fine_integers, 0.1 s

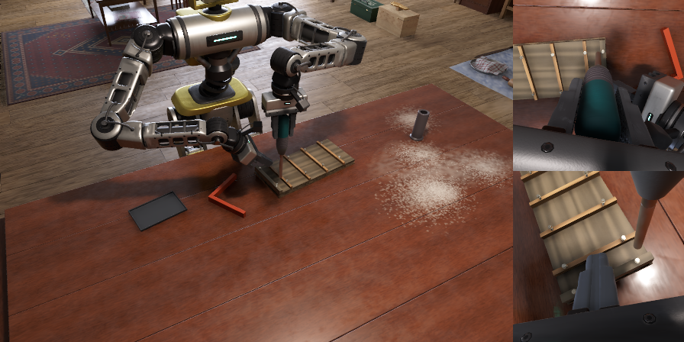R 385 13 94, 10 71 -70, 99 -14 0, 0. L 438 31 233, -1 0 -100, -18 -98 0, 34. Base. Camera 1241 -427 880, -69 32 -65, 43 90 -1
38477,1274,9429,-18904,-16430,-7889,0,43816,3069,23254,-31275,2832,102,3433,0,0,0

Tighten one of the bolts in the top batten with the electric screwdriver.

38454,1286,9436,-18930,-16398,-7870,0,43877,2138,23443,-31301,2837,56,43,-16,3,-3
